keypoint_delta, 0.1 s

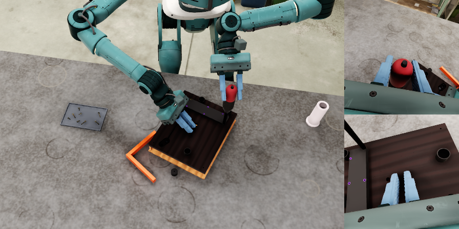R 64 1004 595, 61 71 -35, -49 -1 -87, 12. L 175 817 587, 5 53 -85, -100 6 -3, 34. Base. Camera 1830, 0 84 54, 100 0 0

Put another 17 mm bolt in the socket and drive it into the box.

R503521497494505502498506510 L504505491530497499482499499 B500500500
